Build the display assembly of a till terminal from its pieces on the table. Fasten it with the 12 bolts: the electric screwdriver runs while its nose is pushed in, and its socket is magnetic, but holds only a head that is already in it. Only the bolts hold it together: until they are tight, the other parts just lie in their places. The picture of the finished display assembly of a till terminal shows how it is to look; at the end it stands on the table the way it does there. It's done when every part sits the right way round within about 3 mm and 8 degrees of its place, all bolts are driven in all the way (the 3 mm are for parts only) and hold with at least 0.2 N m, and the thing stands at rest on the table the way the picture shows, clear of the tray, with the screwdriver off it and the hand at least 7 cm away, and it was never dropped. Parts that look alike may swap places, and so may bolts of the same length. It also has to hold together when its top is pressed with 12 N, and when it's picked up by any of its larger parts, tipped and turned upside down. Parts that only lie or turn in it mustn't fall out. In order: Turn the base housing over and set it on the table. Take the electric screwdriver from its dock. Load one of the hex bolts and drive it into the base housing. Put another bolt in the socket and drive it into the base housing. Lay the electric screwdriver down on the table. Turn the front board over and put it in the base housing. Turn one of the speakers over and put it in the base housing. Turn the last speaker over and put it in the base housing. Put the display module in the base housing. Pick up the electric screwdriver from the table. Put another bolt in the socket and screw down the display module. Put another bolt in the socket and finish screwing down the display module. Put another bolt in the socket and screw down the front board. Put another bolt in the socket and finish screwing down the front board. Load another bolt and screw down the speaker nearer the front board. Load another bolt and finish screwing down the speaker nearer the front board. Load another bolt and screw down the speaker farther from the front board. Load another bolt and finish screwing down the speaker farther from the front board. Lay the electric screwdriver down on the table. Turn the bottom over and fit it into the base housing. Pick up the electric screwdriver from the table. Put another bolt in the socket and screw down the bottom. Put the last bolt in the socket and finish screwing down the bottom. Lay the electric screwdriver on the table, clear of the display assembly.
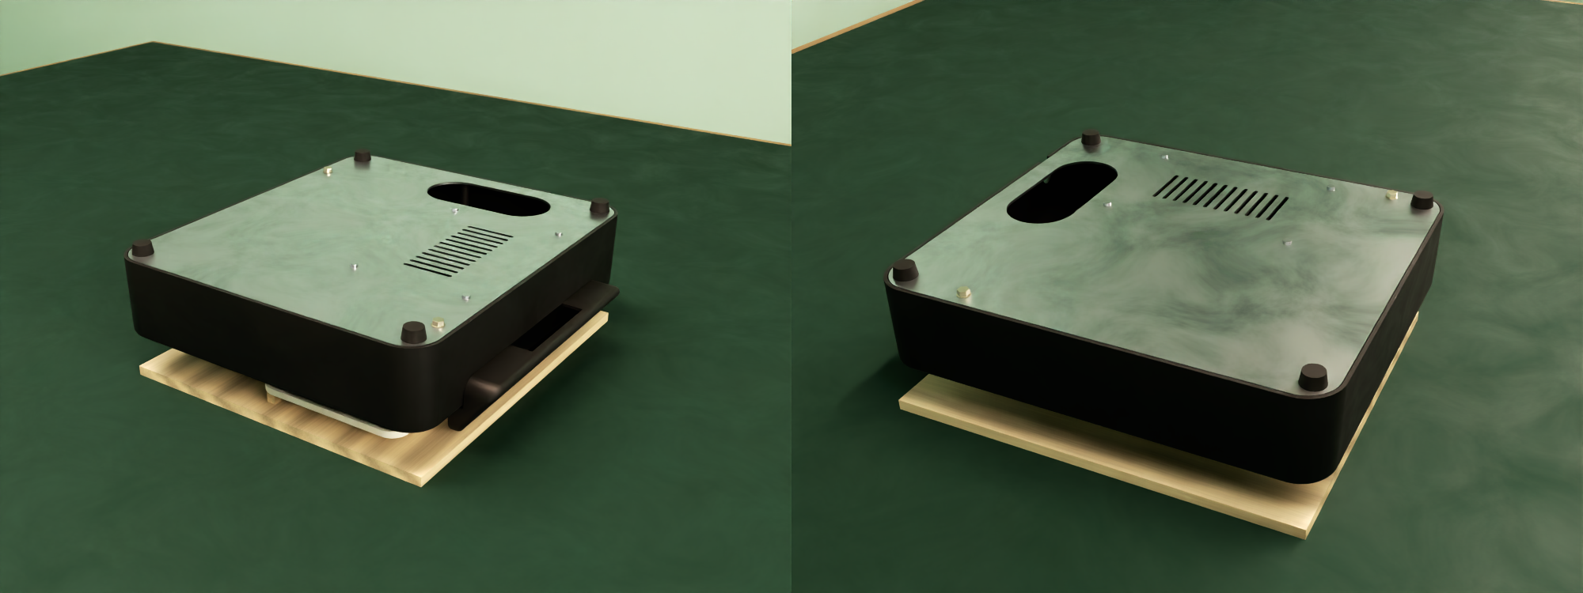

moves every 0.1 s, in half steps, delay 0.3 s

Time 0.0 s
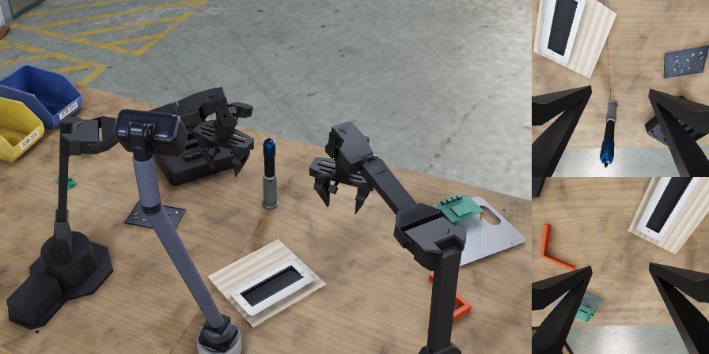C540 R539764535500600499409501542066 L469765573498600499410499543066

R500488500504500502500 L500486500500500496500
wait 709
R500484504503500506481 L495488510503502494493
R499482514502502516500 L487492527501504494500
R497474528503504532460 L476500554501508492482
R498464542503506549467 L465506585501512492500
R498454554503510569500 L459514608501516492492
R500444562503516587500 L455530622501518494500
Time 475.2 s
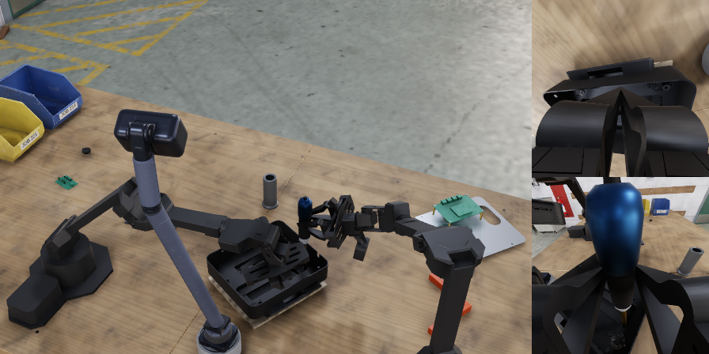C540 R516777542411529536537499593029 L501802512507598521410515460000

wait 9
R498466502 L498474502498502496500
R498446502508500505500 L485464513496506496500
R498418502 L463456526492512497500
R498380498512498505500 L439444544488518501500
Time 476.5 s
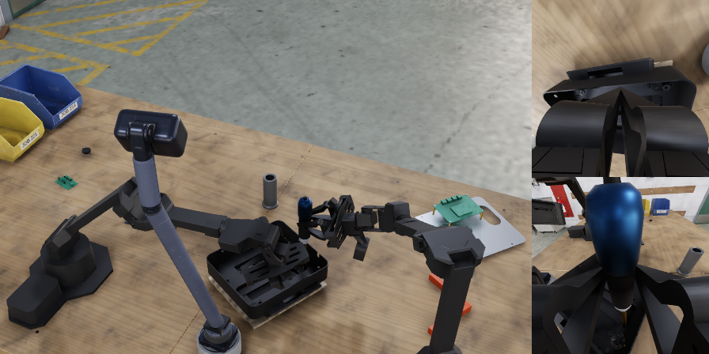C540 R516777542411529536537499593029 L501802512507598521410515460000

R497360486512496505500 L419446560483524504500
R495374451512490503500 L404460573483530508500
R486402422510484503500 L396468578481534510500
R460432403510478503500 L393472580477538510500
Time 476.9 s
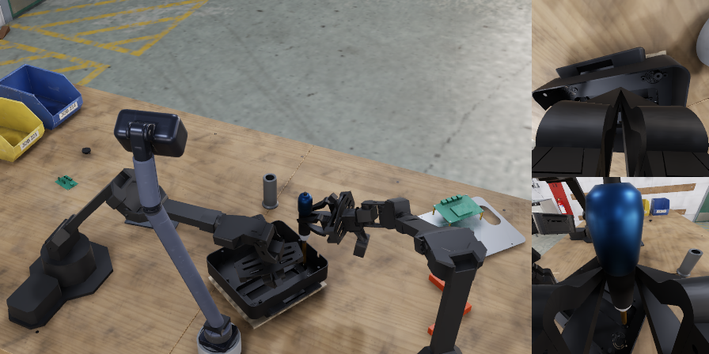C540 R516772542411529535537501593029 L496802514505598519407511465000

R430454402506476503500 L395472580473542509500
R399468423504476502500 L401474582465548506500
R381472450504478504500 L413474584461550504500
R372470477504482504500 L440472578456552498500
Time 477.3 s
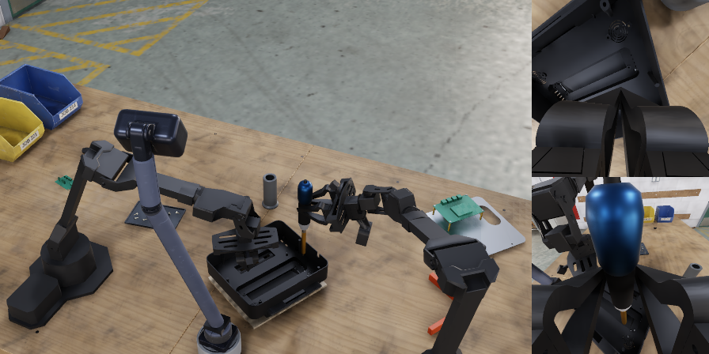C540 R515758534409528530531499595029 L480800526498600509401499484000

R370474497503486506500 L465476567458546496500
R374480509501488506500 L487496547464536494500
R390494513503490506500 L497514528474524497500
R422522512502494504500 L501526512484512498500
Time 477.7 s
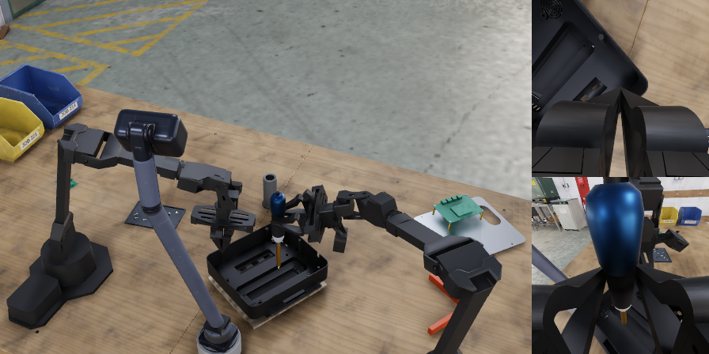C540 R497757523406529517518499598029 L466799540491599491402493516000

R455546509 L502528504
R479558510 L502518500
R491558507
R495548506
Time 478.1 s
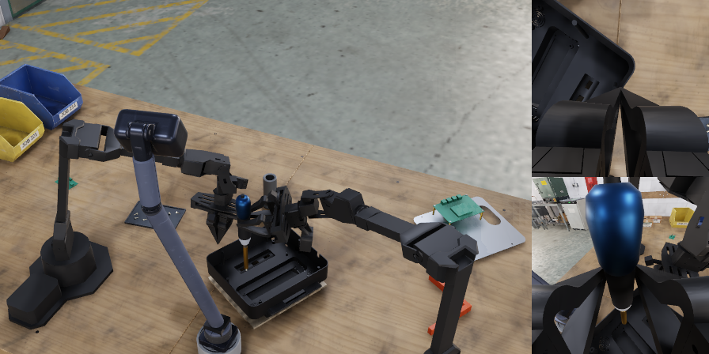C540 R479760524405529511511500599029 L464801547489596476406498534000

R494530503
R492516501
R492508499500502504500
hold
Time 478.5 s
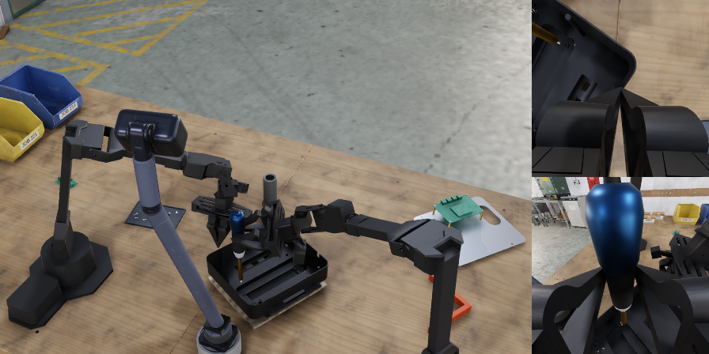C540 R477772525405529510511499599029 L464804547489596475406498534000

R494492497
hold
hold
hold
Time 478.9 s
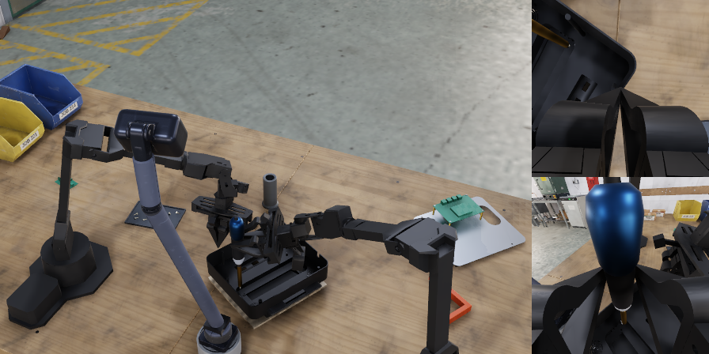C540 R476777525405529511511500599029 L464804547489596475406498534000

hold
hold
hold
hold
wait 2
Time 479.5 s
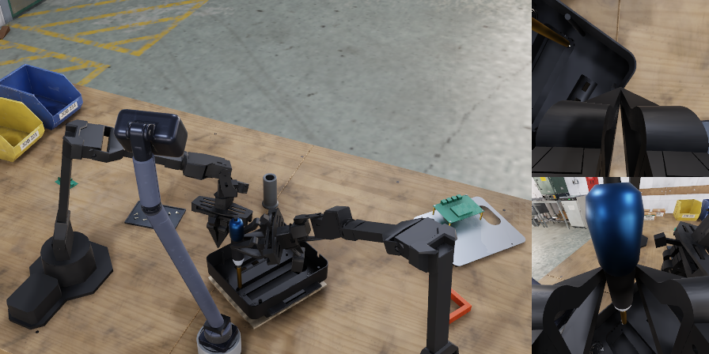C540 R476777525405529511512500599029 L464804547489596475406498534000

hold
hold
hold
hold
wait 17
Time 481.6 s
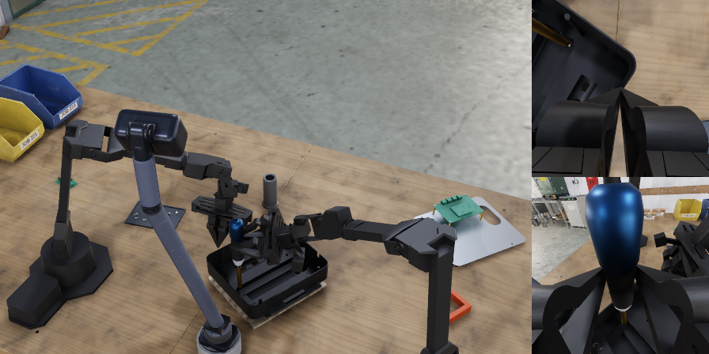C540 R476777525405529511512500599029 L464804547488596475406498534000

hold
hold
hold
hold
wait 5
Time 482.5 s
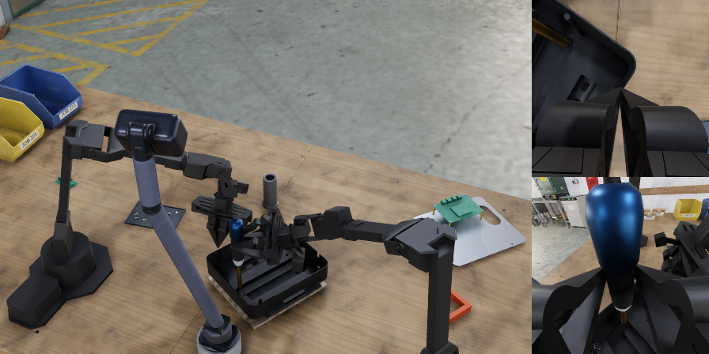C540 R476777525405529511512500599029 L464804547488596475406498534000

hold
hold
hold
hold
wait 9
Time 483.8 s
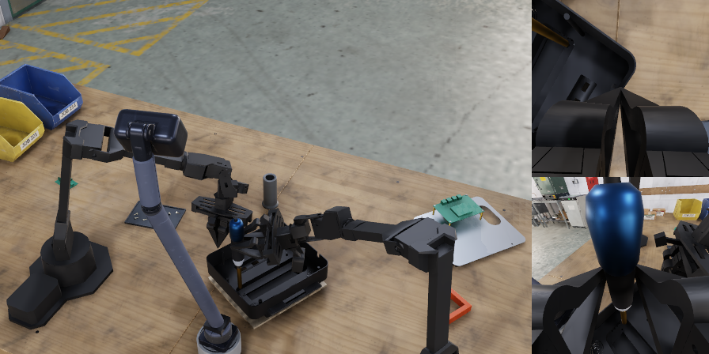C540 R476777525405529511512500599029 L464804547488596475406498534000

hold
hold
hold
hold
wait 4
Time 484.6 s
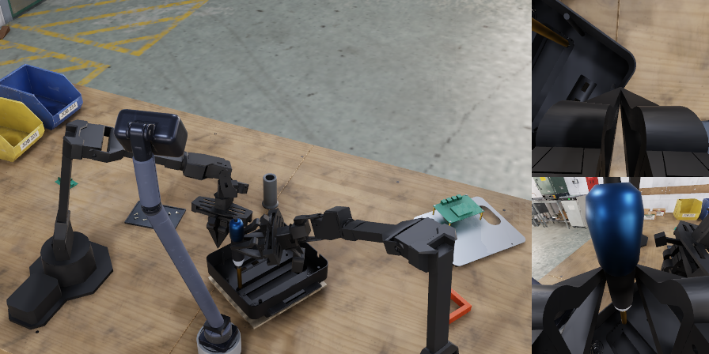C540 R476777525405529511512500599029 L464804547488596475406498534000

hold
hold
hold
hold
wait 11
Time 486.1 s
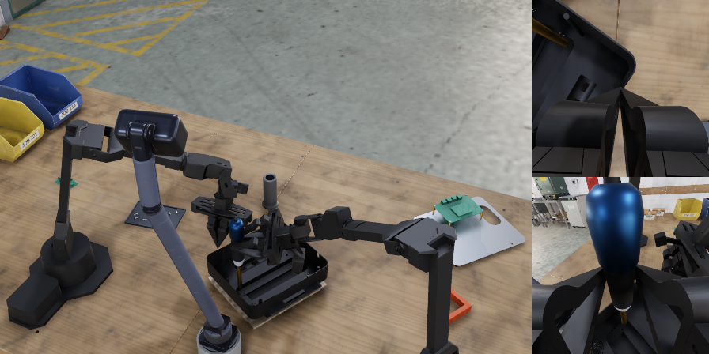C540 R476777525405529511512500599029 L464804547488596475406498534000

hold
hold
hold
hold
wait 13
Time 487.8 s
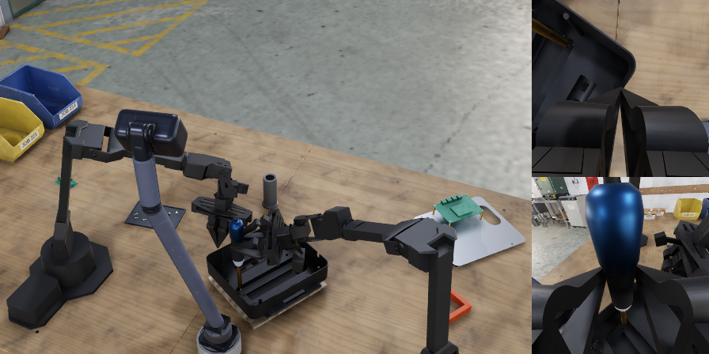C540 R476777525405529511512500599029 L464804547488596475406498534000

hold
hold
hold
hold
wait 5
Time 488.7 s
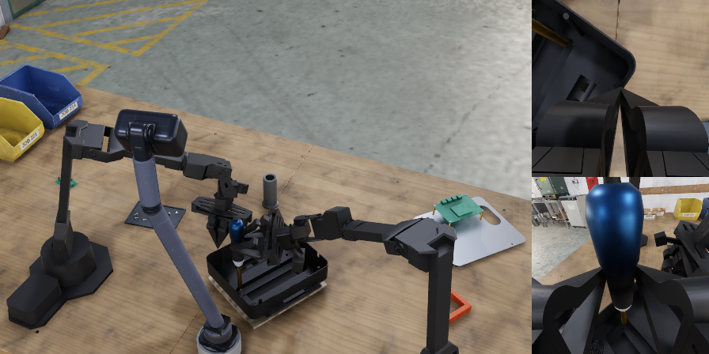C540 R476777525405529511512500599029 L464804547488596475406497534000

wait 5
L504492500
R496486500 L502486500
R496492496 L502480500
R496496496 L500478500
R494496495
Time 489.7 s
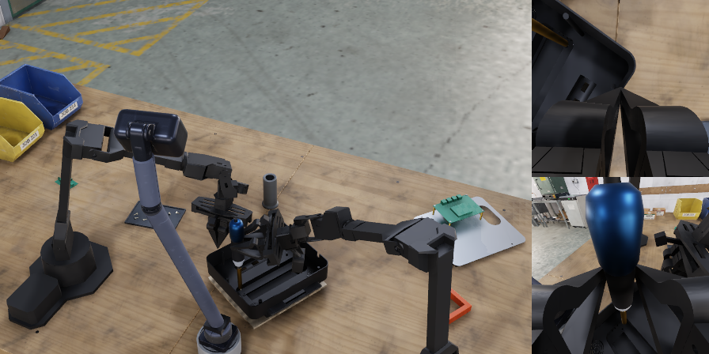C540 R476777525405529511512500599029 L464804547488596475406497534000

R494494497
R496492500
R496492500
R496492500
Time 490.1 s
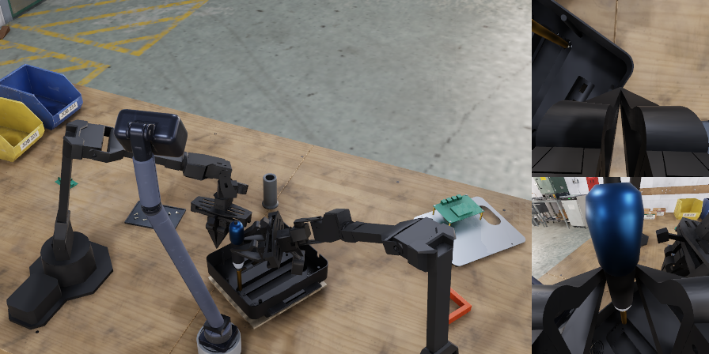C540 R476779525405529511512500599029 L463804547487596475406496535000

L506480501
R494490497
R494490495
R493490493
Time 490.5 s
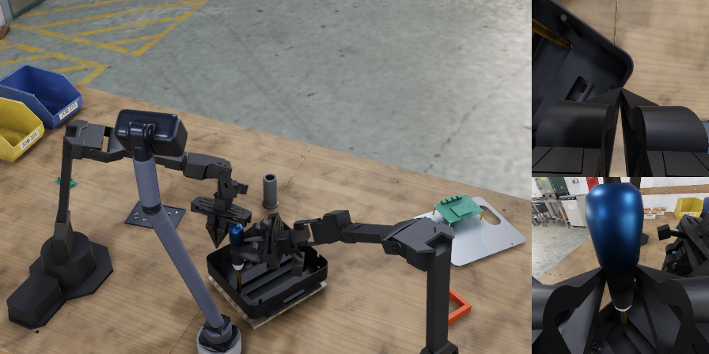C540 R476780525405529511512500599029 L463804547487596475406496535000

hold
hold
R497484506
R501480514
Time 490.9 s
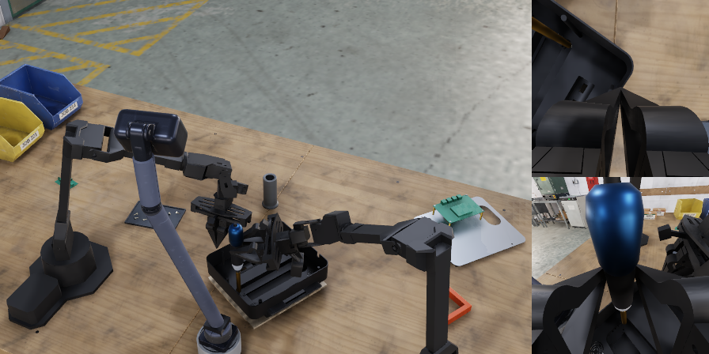C540 R476780524405529511512499599029 L463804547487596475406496535000

R500478516
hold
R495478510
R492478503
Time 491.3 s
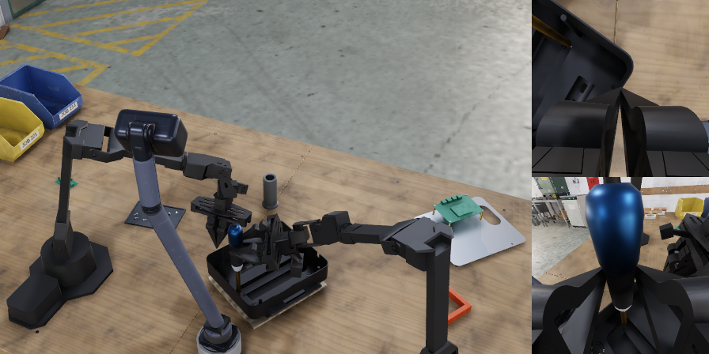C540 R476780524405529511511500599029 L463804547487596475406496535000

R490476501
hold
hold
hold
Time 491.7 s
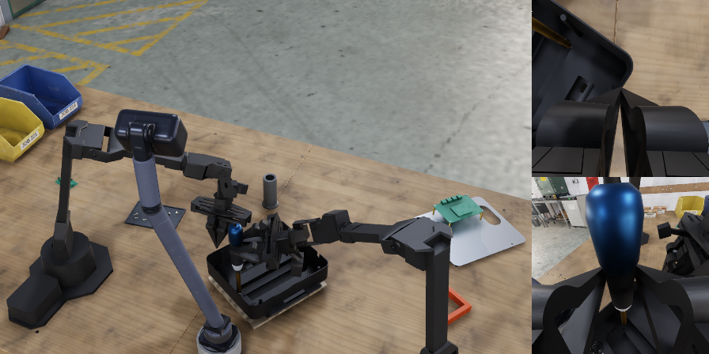C540 R476780525405529511512501599029 L463804547487596475406496535000

hold
hold
hold
hold
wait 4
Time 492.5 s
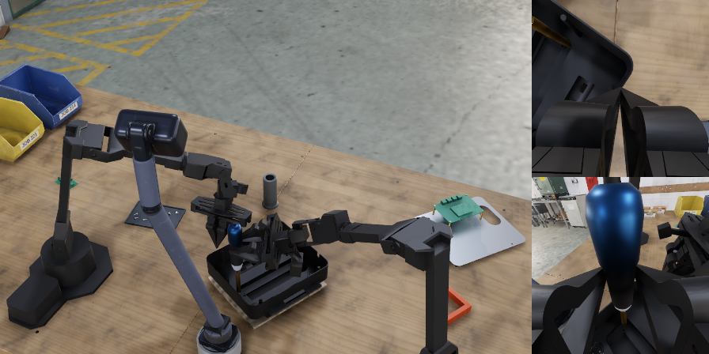C540 R475780525405529511512501599029 L463804547487596475406496535000

hold
hold
hold
hold
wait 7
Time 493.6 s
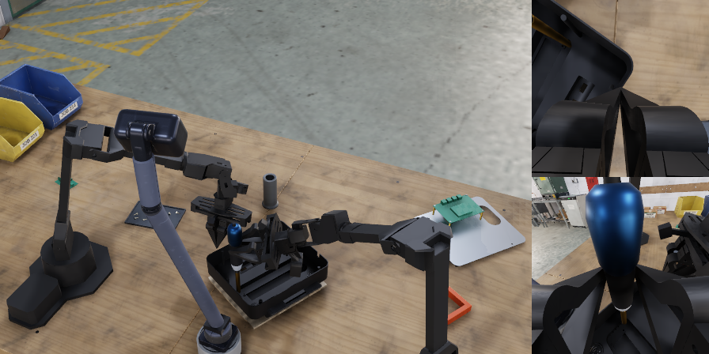C540 R475780525405529511512501599029 L463804547487596475406497535000

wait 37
R494476501
R492476499
R490476499
R490476497
R488474497
R488472495
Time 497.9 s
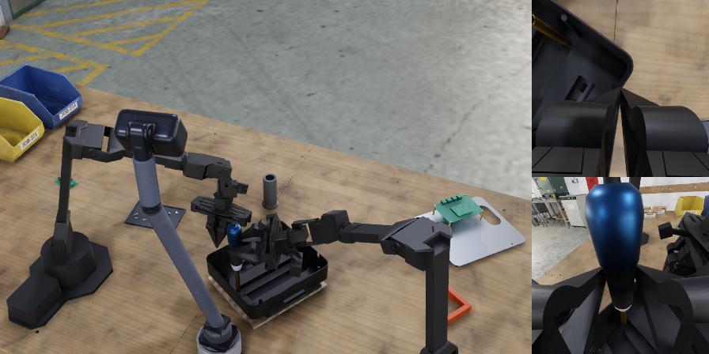C540 R475780525405529511512501599029 L463804547487596475406497535000

R490470497
R492468497
R490466497
R488464497
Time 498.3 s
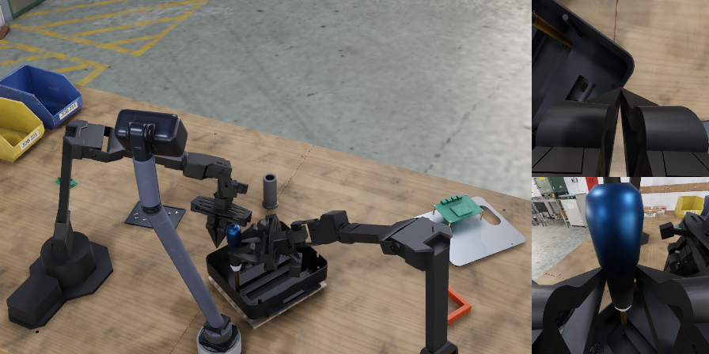C540 R475781524405530511512500599029 L463804547487596475406497535000

hold
hold
R490464497
R490464497
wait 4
R490464497
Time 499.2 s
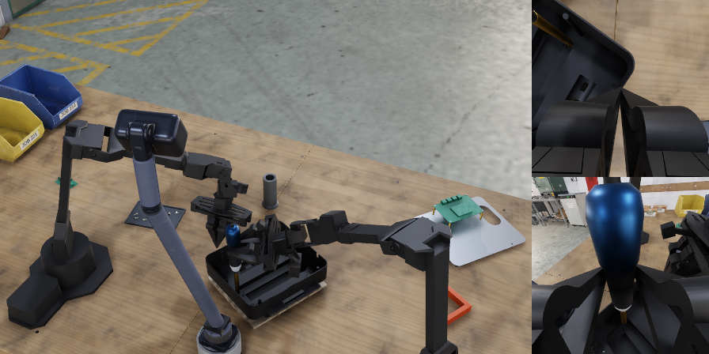C540 R474781524405530511512500599029 L463804547487596475406497535000

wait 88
R494470501
R495476506
R499478506
R502482504
R502484502
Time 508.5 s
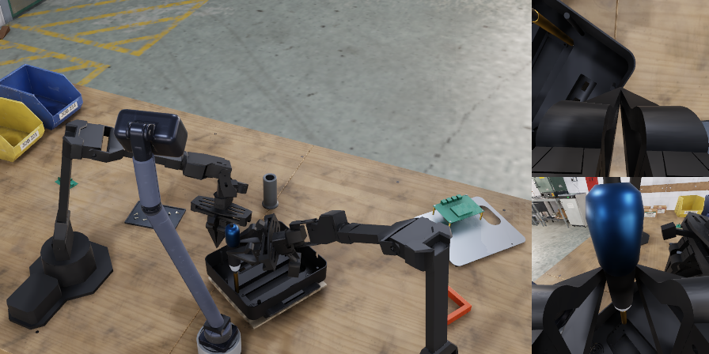C540 R474780524405530511512500599029 L463803547487596475406497535000

R500486500
R502488500
R502490504
R501490506
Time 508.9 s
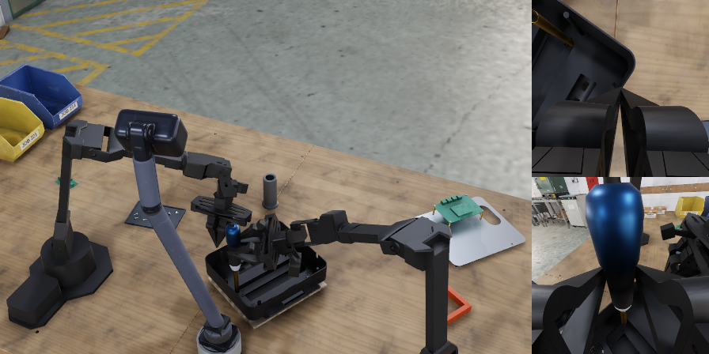C540 R474780524405529511512500599029 L463803547487596475406497535000

hold
R498480504
R494472501
R492470499
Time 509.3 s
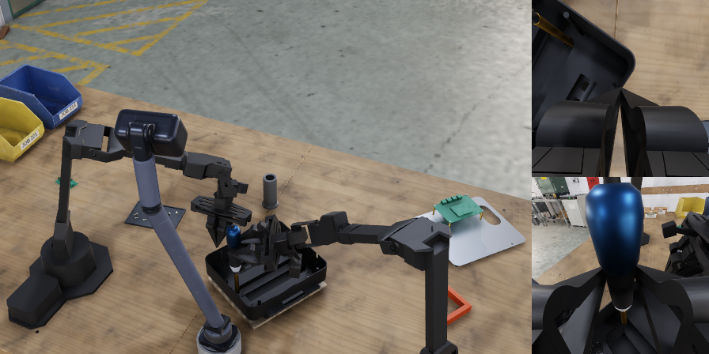C540 R475781524405529511511500599029 L463803547487596475406497535000

R492468499
R494472503
R497478510
R499480512
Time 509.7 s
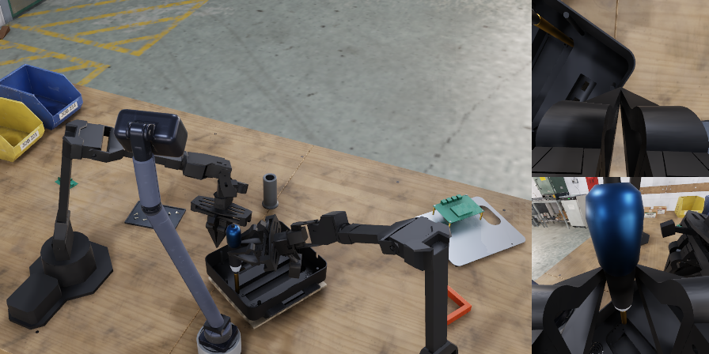C540 R474781525405529511512501599029 L463803547487596475406497535000

R501480512
R500476504
R497470494
R495468491
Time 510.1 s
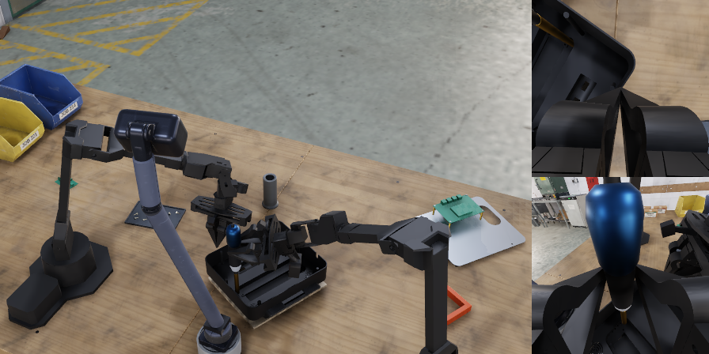C540 R474781525405529511512501599029 L463803547487596475406497535000

hold
R499472494
R504476496
R506478499
hold
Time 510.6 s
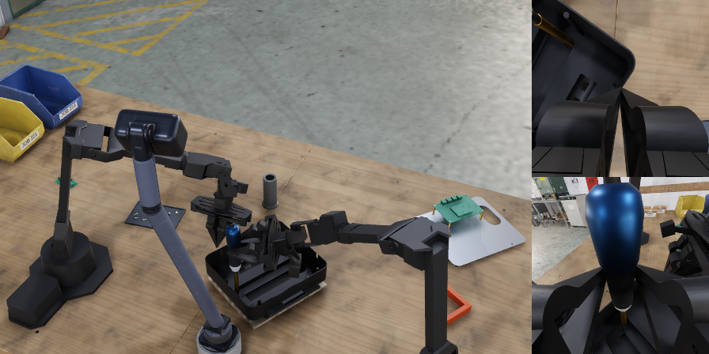C540 R474781525405529511512501599029 L463803547487596475406497535000

hold
hold
hold
hold
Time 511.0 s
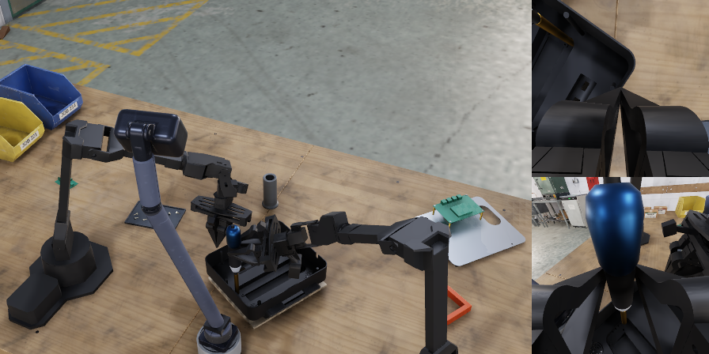C540 R474781524405529511511500599029 L463803547487596475406497535000

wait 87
R502482500
R502486498
R502488498
R503490494
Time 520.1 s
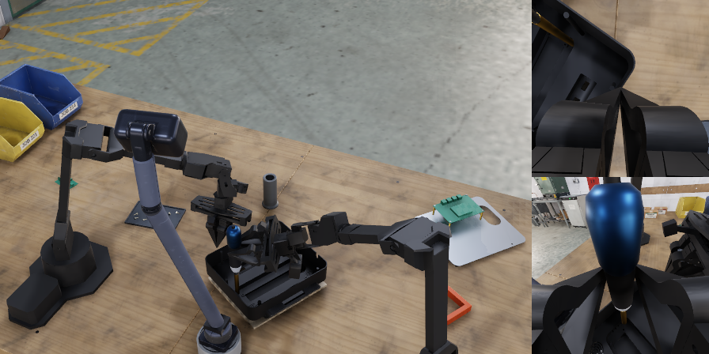C540 R475781524405529511511500599029 L463803547487596475406497535000

R503494494
R504500496
R504500498
R502502500
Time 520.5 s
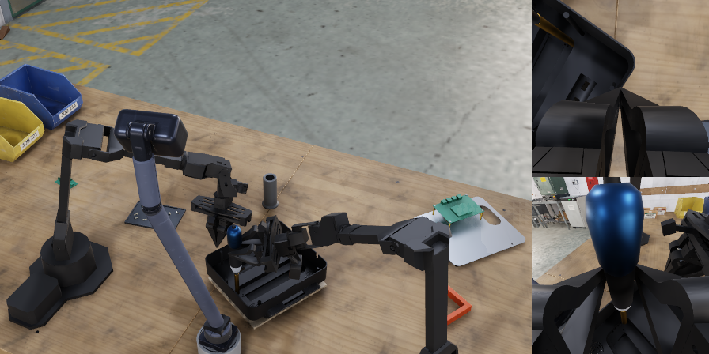C540 R475781524405528511512500599029 L463803547487596475406497535000

R502502502
hold
R502504500
hold
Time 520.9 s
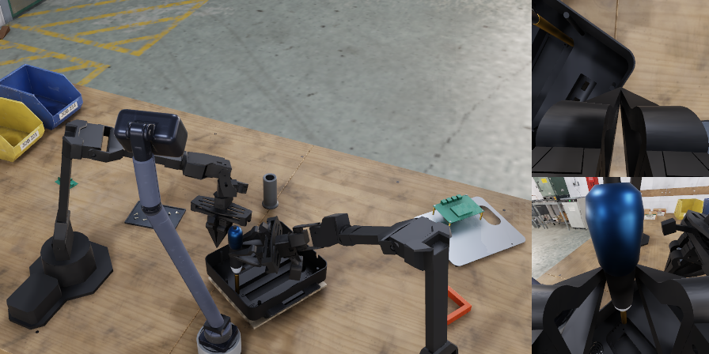C540 R475782524404527512512500599029 L463803547487596475406497535000

R502506498
hold
R502508496
R501508494
R501510494
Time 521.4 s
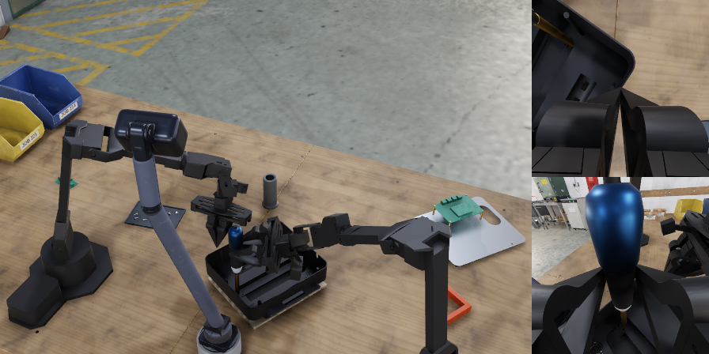C540 R475782524404527512512500599029 L463803547487596475406497535000

R501510494
hold
R498510496
R500510498
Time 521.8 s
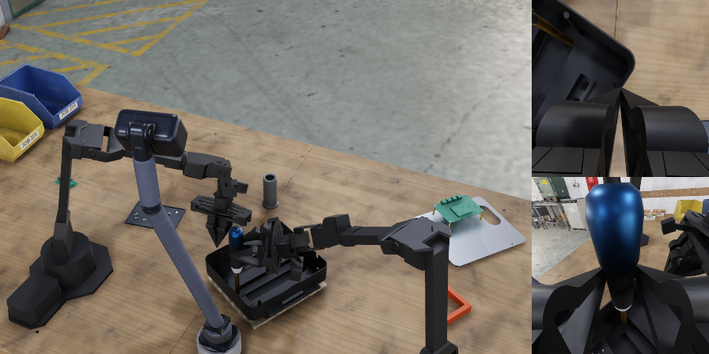C540 R476782524404526512512500599029 L463803547487596475406497535000

R502512498
R502512500
hold
R502514502498498496500
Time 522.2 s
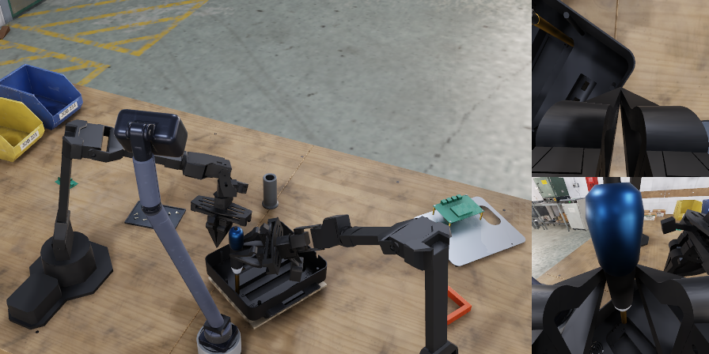C540 R476782524404526512512500599029 L463803547487596475406497535000

R500514502
R500514502499500494500
R498514500
R498516500499500494500
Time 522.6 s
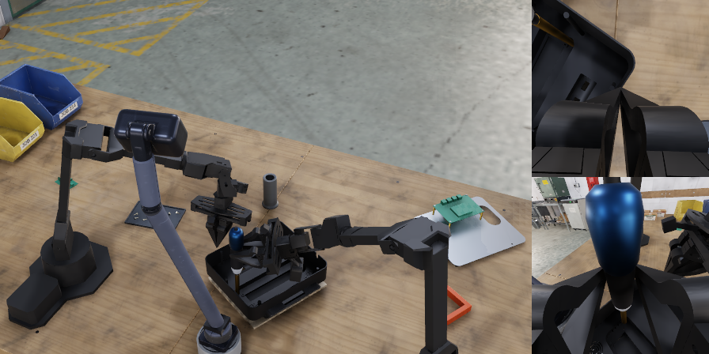C540 R476783524404526512512499599029 L463803547487596475406497535000

R496516500499500494500
hold
R496518500499500492500
R496518500499498492500
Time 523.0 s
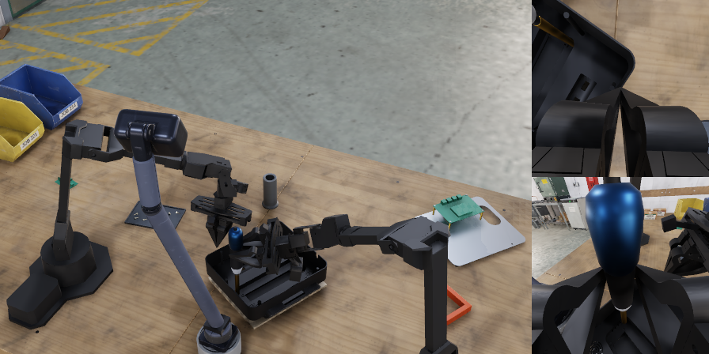C540 R475783524404527512512500599029 L463803547487596475406497535000

R496518500
R498520500
R498520500499498494500
hold
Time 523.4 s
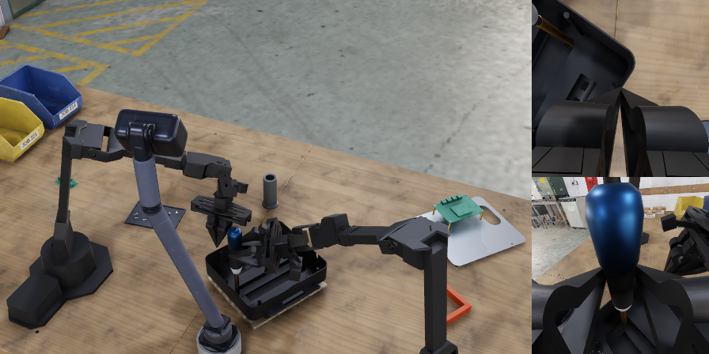C540 R475783524405528512512501599029 L463803547487596475406497535000

hold
hold
hold
hold
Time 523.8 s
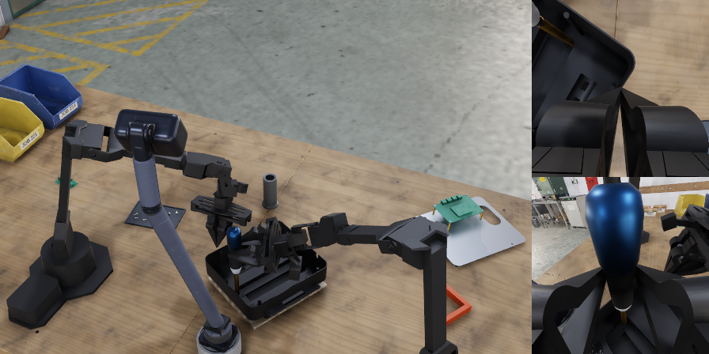C540 R475783525405529511512502599029 L463803547487596475406497535000

hold
hold
hold
hold
